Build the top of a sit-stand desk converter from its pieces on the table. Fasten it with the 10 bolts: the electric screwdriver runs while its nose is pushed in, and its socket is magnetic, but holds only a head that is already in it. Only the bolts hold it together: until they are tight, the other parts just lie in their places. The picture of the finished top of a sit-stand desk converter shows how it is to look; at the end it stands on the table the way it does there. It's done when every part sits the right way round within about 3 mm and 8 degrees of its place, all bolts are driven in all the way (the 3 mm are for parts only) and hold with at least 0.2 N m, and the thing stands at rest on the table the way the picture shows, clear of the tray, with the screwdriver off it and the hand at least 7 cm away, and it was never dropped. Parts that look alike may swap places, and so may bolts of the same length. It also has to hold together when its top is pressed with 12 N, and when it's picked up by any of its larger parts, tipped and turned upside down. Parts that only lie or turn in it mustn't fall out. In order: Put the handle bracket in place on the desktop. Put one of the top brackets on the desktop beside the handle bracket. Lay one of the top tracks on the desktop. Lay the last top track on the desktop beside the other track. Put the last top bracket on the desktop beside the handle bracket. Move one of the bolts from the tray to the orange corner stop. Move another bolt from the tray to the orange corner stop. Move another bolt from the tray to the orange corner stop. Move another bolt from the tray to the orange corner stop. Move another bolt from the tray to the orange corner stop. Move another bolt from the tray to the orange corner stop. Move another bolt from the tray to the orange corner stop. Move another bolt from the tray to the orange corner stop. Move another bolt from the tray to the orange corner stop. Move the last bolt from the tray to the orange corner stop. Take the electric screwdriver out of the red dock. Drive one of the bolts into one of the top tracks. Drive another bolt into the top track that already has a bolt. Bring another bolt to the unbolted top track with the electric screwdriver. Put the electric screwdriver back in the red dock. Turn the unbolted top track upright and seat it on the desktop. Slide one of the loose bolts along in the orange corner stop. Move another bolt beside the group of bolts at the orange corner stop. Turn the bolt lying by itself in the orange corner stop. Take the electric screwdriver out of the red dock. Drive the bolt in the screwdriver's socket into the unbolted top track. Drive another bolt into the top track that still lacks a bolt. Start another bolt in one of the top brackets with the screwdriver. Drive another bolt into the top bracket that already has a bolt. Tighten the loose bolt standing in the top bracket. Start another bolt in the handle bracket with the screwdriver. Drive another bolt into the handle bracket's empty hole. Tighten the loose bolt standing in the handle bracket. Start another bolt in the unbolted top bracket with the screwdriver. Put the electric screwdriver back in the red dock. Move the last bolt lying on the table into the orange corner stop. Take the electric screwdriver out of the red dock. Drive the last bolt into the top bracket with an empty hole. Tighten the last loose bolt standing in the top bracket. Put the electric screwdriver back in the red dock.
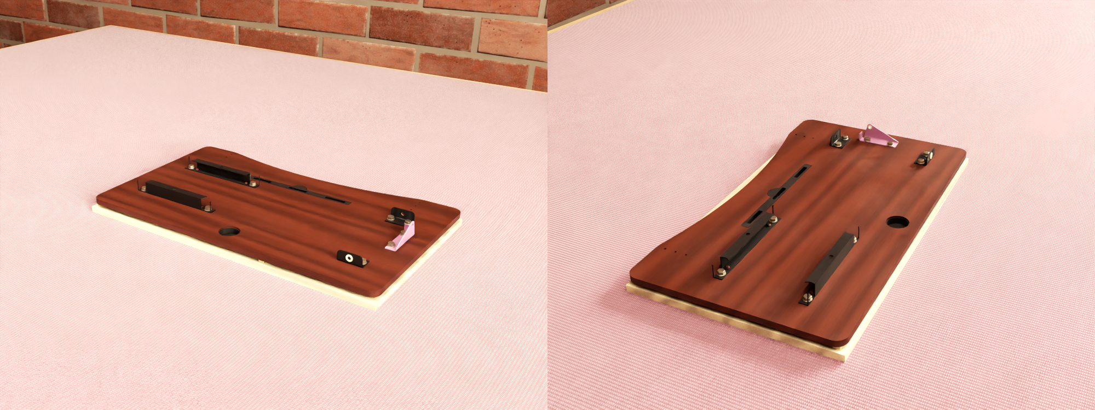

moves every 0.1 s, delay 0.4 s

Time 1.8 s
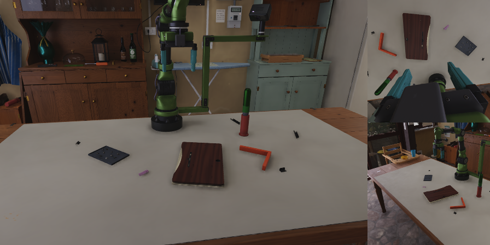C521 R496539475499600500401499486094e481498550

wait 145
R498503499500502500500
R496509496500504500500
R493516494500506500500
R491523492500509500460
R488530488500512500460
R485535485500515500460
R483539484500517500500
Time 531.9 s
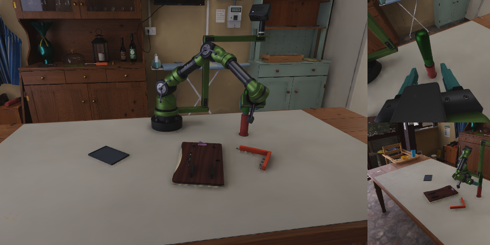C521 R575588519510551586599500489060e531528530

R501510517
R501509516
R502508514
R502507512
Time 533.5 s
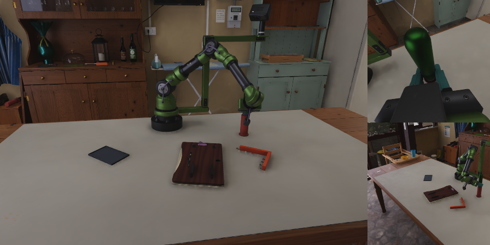C521 R576596535511551585599500488032e535526542

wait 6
Re498499496
hold
hold
hold
R500495500
R500489500
R501481500
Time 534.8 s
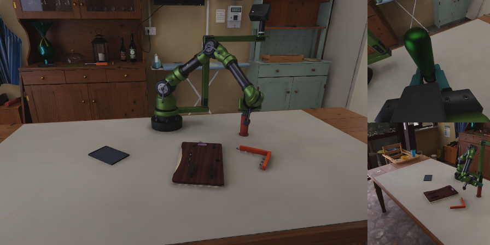C521 R576596535510551586599500488032e534526541

R501474499
R500466499
R500460500
R500460500
R500464500
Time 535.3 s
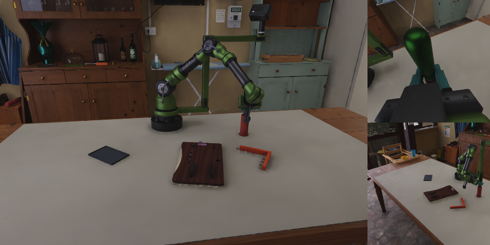C521 R576592535511551585599500488032e533524541

R500472500
R501479500
R500488500
R500496500
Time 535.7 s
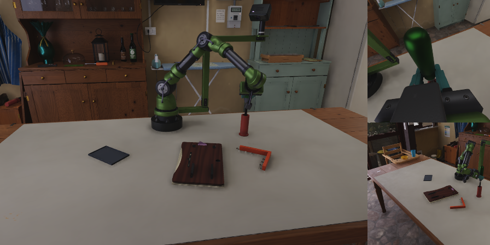C521 R576576534511551585599500488032e526517542

hold
hold
hold
hold
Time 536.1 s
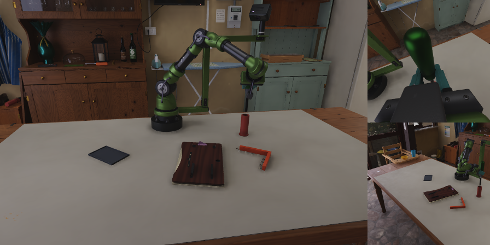C521 R576567534511551585599500488032e523514543

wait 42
R498500498500499500500
R496501494498497500500
R494502489495494500500e495500490
R492503485493493499500
R489505480491491499500
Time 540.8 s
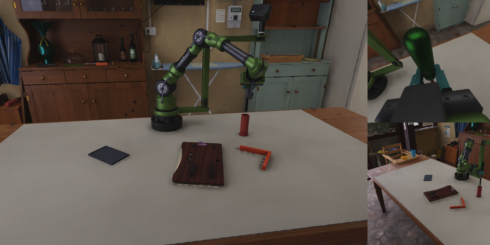C521 R576567534511551585599500488032e523514543

R487508475489488498500
R486509472488487497500
R485510472488488497500
R485511471488488497500
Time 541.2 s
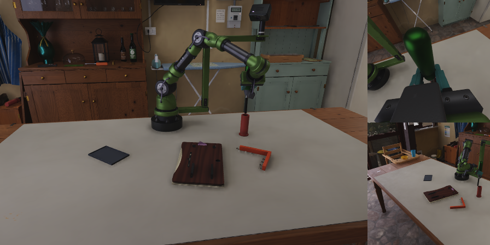C521 R574568530504557582600499496032e522515539

R485512471488487496500
R486513471489487495500
R487514471489487494500
R488515472489488493500
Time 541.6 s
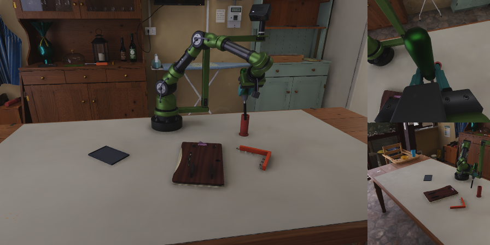C521 R567572519492570571599496515032e521516535

R488516472489488493500
R487517471489488493500
R487516470490488492500
R488517470490487491500
